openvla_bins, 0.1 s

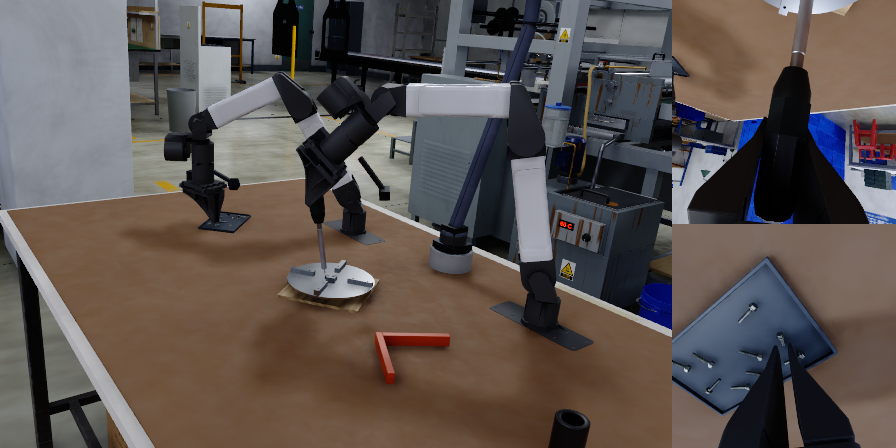R -316 -15 1608, -6 94 33, -59 24 -77, 9. L -46 -49 1224, -71 61 35, -21 30 -93, 29. Camera 531, 6 -95 -31

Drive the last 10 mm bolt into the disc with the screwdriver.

129 130 129 128 125 126 30 127 130 128 128 128 128 63
